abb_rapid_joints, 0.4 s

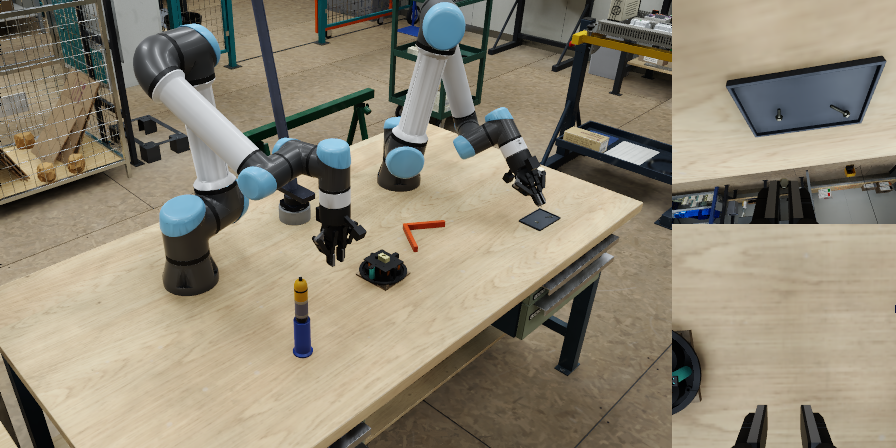R joints 13 -8 128 121 91 14, 404 -203 151, 2 0 -100, -2 -100 0, 24. L joints -46 12 149 192 57 132, 533 525 88, 69 -7 -72, 18 98 7, 6. Camera 1393 -1133 1067, -62 59 -52, 68 73 0
T_ROB_R: MoveAbsJ [13.4,-8.3,128.1,121.2,90.7,14.4], vmax, fine, tool0;
T_ROB_R: g_MoveTo 23.7;
T_ROB_L: MoveAbsJ [-46.0,11.6,149.1,191.8,56.8,131.7], vmax, fine, tool0;
T_ROB_L: g_MoveTo 6.1;

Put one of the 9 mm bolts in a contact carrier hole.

T_ROB_R: MoveAbsJ [13.5,-8.2,128.0,121.0,90.9,14.4], vmax, fine, tool0;
T_ROB_L: MoveAbsJ [-36.1,-3.5,154.0,183.8,63.2,114.1], vmax, fine, tool0;
